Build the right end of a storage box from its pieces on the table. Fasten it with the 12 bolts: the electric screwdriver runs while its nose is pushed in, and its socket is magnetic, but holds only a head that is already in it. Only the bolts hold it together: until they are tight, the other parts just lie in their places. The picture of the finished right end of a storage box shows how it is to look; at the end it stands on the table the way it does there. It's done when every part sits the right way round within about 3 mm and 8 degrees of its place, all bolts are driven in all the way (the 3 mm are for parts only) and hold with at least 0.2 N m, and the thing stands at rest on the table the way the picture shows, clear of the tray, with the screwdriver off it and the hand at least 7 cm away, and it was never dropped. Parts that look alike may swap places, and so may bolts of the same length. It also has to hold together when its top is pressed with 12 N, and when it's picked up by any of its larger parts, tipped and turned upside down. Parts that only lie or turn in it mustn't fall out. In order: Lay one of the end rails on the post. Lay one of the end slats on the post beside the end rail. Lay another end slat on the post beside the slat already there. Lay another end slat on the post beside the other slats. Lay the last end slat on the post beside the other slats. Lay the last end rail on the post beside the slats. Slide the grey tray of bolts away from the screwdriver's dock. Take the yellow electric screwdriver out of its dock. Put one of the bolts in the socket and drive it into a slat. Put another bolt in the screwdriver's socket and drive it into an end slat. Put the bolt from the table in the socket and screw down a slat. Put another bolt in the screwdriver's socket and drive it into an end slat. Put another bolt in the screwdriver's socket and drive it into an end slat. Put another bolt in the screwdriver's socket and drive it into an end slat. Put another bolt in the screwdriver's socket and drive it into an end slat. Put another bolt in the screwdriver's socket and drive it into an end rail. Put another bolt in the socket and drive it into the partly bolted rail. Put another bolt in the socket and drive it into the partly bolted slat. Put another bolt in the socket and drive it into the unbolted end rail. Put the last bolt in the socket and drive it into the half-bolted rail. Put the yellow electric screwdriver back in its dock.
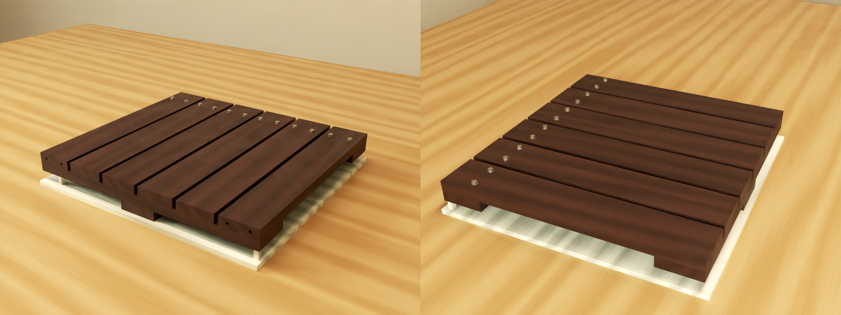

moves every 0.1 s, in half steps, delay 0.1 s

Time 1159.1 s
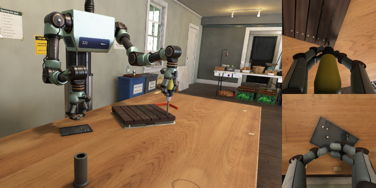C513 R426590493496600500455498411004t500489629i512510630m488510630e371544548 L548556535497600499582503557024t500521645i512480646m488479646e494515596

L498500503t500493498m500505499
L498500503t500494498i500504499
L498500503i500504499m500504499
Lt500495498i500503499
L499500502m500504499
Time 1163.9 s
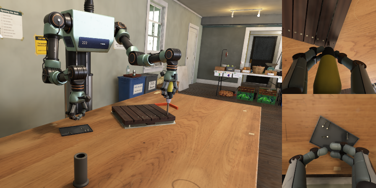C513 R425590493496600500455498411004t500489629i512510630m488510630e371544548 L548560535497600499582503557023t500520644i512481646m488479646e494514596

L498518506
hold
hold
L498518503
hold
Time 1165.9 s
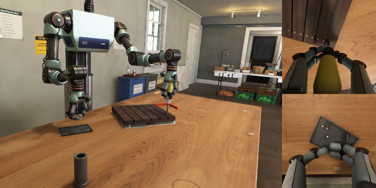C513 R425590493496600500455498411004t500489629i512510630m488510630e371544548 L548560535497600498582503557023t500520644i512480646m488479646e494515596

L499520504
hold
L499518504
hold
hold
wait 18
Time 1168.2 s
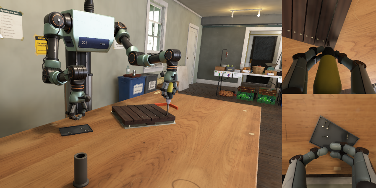C513 R425590493496600500455498411004t500489629i512510630m488510630e371544548 L548561535497600498582503557023t500520644i512481646m488479646e494515596

hold
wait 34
L499514504
L498508506502500501500
L498504506502502501500
L498500506
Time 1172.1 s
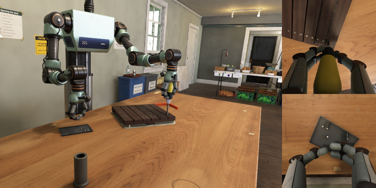C513 R425590493496600500455498411004t500489629i512510630m488510630e371544548 L548560535497600499582503557023t500520644i512481646m488479646e494515596

L498496506
L498494506
L498492506
L501484503
L503470499
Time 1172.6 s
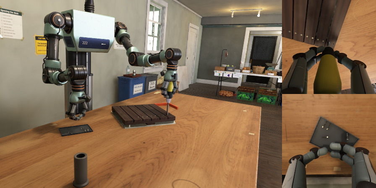C513 R426590493496600500455498411004t500489629i512510630m488510630e371545548 L548559535496600499583504556023t500520645i512481646m488479646e494515596

L503460495
L502462494
L501468496
hold
hold
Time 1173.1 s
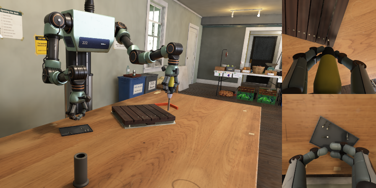C513 R425590493496600500455498411004t500489629i512510630m488510630e371544548 L549552534497600499583503556023t500520645i512481646m488479646e496512594

L499496502
hold
hold
hold
hold
hold
hold
hold
hold
hold
hold
hold
hold
hold
hold
hold
hold
Li500516494
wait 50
Lt500480492
hold
hold
hold
hold
hold
hold
hold
hold
hold
hold
hold
hold
hold
hold
hold
hold
hold
hold
hold
R499496502500488500500
R502494501500472500500
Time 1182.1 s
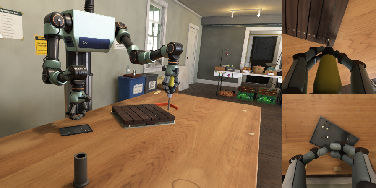C513 R426590493496600500455498411004t500489629i512510630m488510630e371544548 L549552534497600499583503556023t500520645i512481646m488479646e496512594

R503490502500446500500
R505488503500420500500
R506486502500404500500
R508486503500396500500
R507486504500392500500
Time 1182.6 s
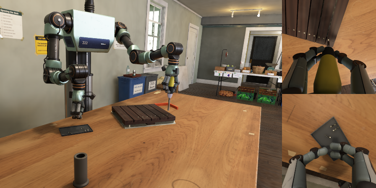C513 R426587493496600497518498402004t500489629i512510630m488510630e373544548 L549552534497600499583503556023t500520645i512481646m488479646e496512594

R506488506500392500500
R507492504500392500500
R508494503500392500500
R507496504500394500500
R508498506500392500500
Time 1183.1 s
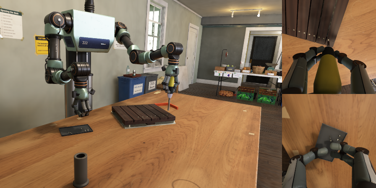C513 R428586493499600496587498451004t500489629i512510630m488510630e375544549 L549552534497600499583503556023t500520645i512481646m488479646e496512594

R508500506500392500500
R507502504500394500500
R505504503500392500500
R506506502500392500500
R508508503500394500500
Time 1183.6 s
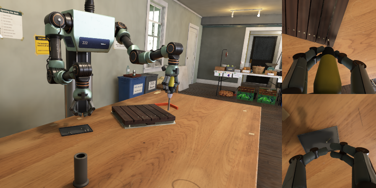C513 R430586493503600497589499546004t500489629i512510630m488510630e377545550 L549552534497600499583503556023t500520645i512481646m488479646e496512594

R507510504500396500500
R507512504500394500500
R507512504500400500500
R505508503500418500500
R503506502500440500500
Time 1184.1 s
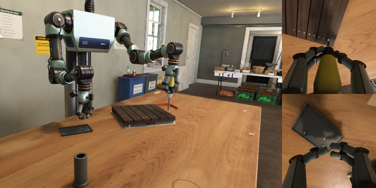C513 R433590493503600501515498599004t500489629i512510630m488510630e379544551 L549552534497600499583503556023t500520645i512481646m488479646e496512594

R501504503498466499500
hold
hold
hold
hold
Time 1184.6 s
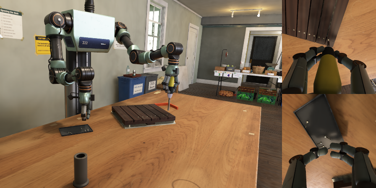C513 R433591493503600502486499599004t500489629i512510630m488510630e379545552 L549552534497600499583503556023t500520645i512481646m488479646e496512594

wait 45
R497504501498498499500
R493518500494494498500
R487532501491492499500
R487540501488490499500
R490538501489492498500
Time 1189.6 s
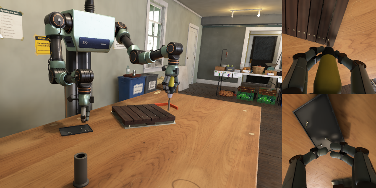C513 R432596493504600498481503598004t500489629i512510630m488510630e376545555 L549552534497600499583503556023t500520645i512481646m488479646e496512594

R496528502
R501518503
R501512503
R501508503t500505500i500495500m500495500
R499504502
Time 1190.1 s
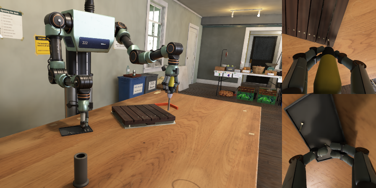C513 R432602493505600494479507597004t500489629i512510630m488510630e376546557 L549552534497600499583503556023t500520645i512481646m488479646e496512594

R499502502t500505500i500495500m500495500
Rt500501499i500499499m500499499
Rt500504497i500497498m500497498
Rt500509494i500493496m500493496
Rt500512492i500490495m500490495
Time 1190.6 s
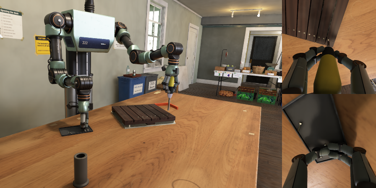C513 R432603493505600494479507598000t500494629i512505630m488505630e376546557 L549552534497600499583503556023t500520645i512481646m488479646e496512594

Rt500509494i500492496m500492496
Rt500510493i500491495m500493496
Rt500510493m500493496
R500496500i500491495
R500490500t500509494
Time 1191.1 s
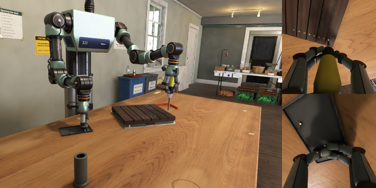C513 R432603493505600494479507598000t500496628i512504629m488502629e376546557 L549552534497600499583503556023t500520645i512481646m488479646e496512594

R500482500t500508495i500492496m500494497
R499470502t500506496i500494496m500495497
R499462502t500505497i500495497m500496498
R499456502t500500501i500500499m500498500
R499462502t500509494i500493495m500490495
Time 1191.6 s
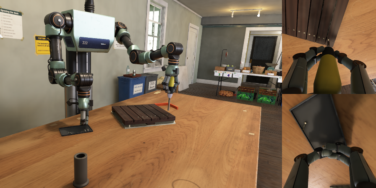C513 R432596492505600494479507598000t500499627i512500629m488503629e376546556 L549552534497600499583503556023t500520645i512481646m488479646e496512594

R499476502t500501500i500500499m500497499
Rt500499501i500502502m500499500
Rt500496502i500506503m500501501
Rt500499501i500503502m500499500
Rt500501499i500501500m500498499 Li500517493
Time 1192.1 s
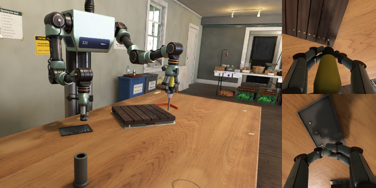C513 R432593493505600494479507598000t500497628i512501629m488503630e376546556 L549552534497600499583503556023t500520645i512481646m488479646e496512594

Rt500504497i500497498m500496497
Rt500503498i500498499m500497498
Rt500503498i500498499m500497498
Rm500497498 Li500516494
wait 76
R498498499500502500500
R497496491502506501500
R494494479506514502500
R492490468509522501500t500499500i500502500m500500499
R491488463509526501500t500494501i500507501m500505500
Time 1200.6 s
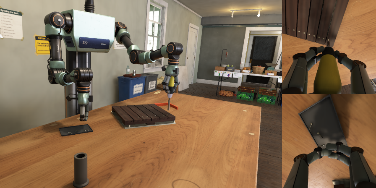C513 R432592490504600496484505599000t500497628i512501629m488503630e376545553 L549552534497600499583503556023t500520645i512481646m488479646e496512594

R492490468509522501500t500491502i500509502m500507501
R494492479507516500500
R497494491m500504501
R497496501500502500500i500502500
hold
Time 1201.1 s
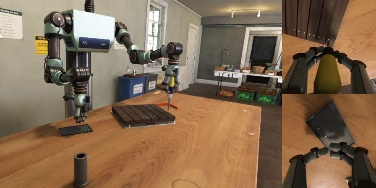C513 R430591483503600502500498600004t500489630i512510631m488510631e376543542 L549552534497600499583503556023t500520645i512481646m488479646e496512594

R499498502
hold
hold
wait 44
R496512502
R492528502500502500500
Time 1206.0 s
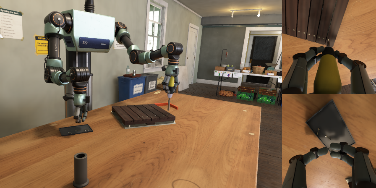C513 R430591483503600502500498600005t500488630i512510631m488510631e376543542 L549552534497600499583503556023t500520645i512481646m488479646e496512594

R487538501500504500500
R487538501498504499500
R491534503
R495526504500502500500
R499516502
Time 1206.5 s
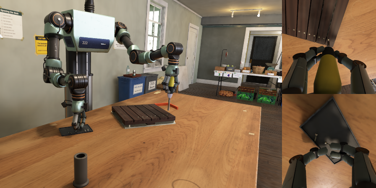C513 R427600483503600502503498600005t500488630i512510631m488510631e374543544 L549552534497600499583503556023t500520645i512481646m488479646e496512594

R500512500t500503500i500497500m500497500
R502506501t500506500i500495500m500495500
R501502503i500495500m500495500
Rt500501499i500499499m500499499
Rt500505496i500495497m500495497
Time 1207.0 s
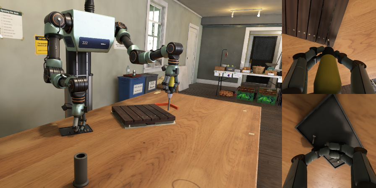C513 R428603483503600502503498600000t500493629i512507631m488506631e375543544 L549552534497600499583503556023t500520645i512481646m488479646e496512594

R497500501t500509493i500492495m500492495
Rt500512492i500490494m500490494
Rt500508495i500493497m500493497
Rt500506497i500495498m500497499
Rt500503498i500496499m500499500
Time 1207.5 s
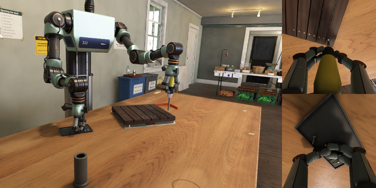C513 R428603483503600502503498600000t500496628i512504629m488502628e375543544 L549552534497600499583503556023t500520645i512481646m488479646e496512594

Rt500501500i500499500m500501501
R499494502
R499488502
R499474502t500501499
R501462503i500498499m500499499
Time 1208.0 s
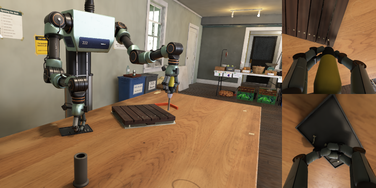C513 R428602483503600502503498600000t500495629i512505630m488504630e374543544 L549552534497600499583503556023t500520645i512481646m488479646e496512594

R501456503
R499454502t500502499
R497468501
R499486502 Lt500479491
R499496502
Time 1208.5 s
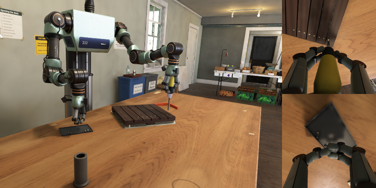C513 R428592483503600502503498600000t500495629i512504630m488504630e374543543 L549552534497600499583503556023t500520645i512481646m488479646e496512594

hold
hold
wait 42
R499498502500502500500 L497494501
R506496502502512497500 L489492495494498506500
R514492500503526492500 L477486487489496512500
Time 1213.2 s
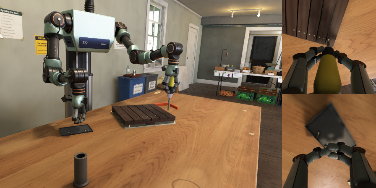C513 R428592483504600502507497600000t500495629i512504630m488504630e374543542 L548551533495600498582505557023t500520645i512481646m488479646e496512594

R524490499508546488500 L462480475480492523500
R532488499513564484500 L446474462472488532500
R537484498517576482500 L436476455468486537500
R543482497521582483500 L430482453468486541500
R543484497524580485500 L433490456470488542500
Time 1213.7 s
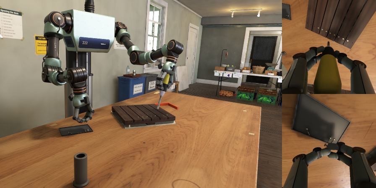C513 R437590483520598508559482579000t500495629i512504630m488504630e375541538 L534547523470592474570540559023t500520645i512481646m488479646e496514596

R541482496526580486500 L436496455470488542500
R540484498529580488500 L437502453470488542500
R543482497534582489500 L432508450470488545500
R543482497538582489500 L431514452470488545500
R540482498540578491500 L438518459472490542500
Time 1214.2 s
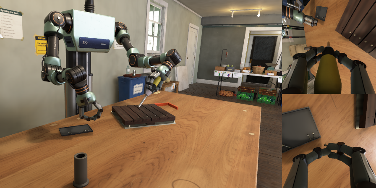C513 R448586483536592513591462518000t500495629i512504630m488504630e376539534 L519550511445567450544574551023t500521645i512481646m488479646e494517599

R542482499543578493500 L452516471479494532500
R540484501548578493500 L468510483487496520500
R542484499551578496500 L481504492493498510500
R540486498553572497500 L493500500498498503500
R542486499555572496500
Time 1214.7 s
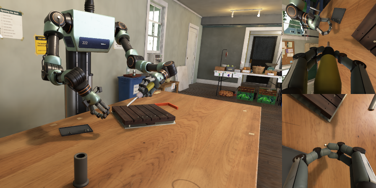C513 R461582482554582520569470434000t500495629i512504630m488504630e379537530 L510554505435547440524588542023t500521645i512481646m488479646e491521600

R543486500562574498500m500498499
R540484501563572499500i500497499
R539484499562566501500t500503498
R540486501565564500500m500497499
R541484503562558501500t500504497i500496498
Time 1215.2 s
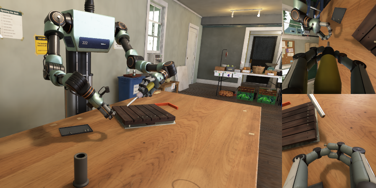C513 R473578482569569524514520403000t500495629i512504630m488503629e382536529 L510554505435547439524588542023t500521645i512481646m488479646e491521600

R536482507548544501500t500505497m500497498
R531480511532528499500m500497498
R523484516516514498500
R513488513i500495498
R504492508m500496498
